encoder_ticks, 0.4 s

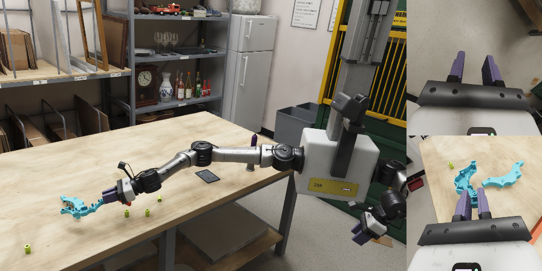R joints 63 86 -63 65 22 -45 -107, 461 -901 115, 42 -86 -30, -90 -44 0, 15. L joints 83 31 -69 116 99 -84 -14, 423 24 102, -8 -42 -91, -99 16 1, 36. Torso joints 86. Base. Camera 1425 -402 834, -91 -14 -39, -18 98 7
2762,3023,1335,2788,2302,1534,828,15,2994,2396,1264,3365,3169,1091,1892,36,86,0,0,2048

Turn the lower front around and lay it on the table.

2780,2977,1343,2612,2435,1711,630,0,2994,2396,1264,3365,3169,1091,1893,36,86,0,0,2048
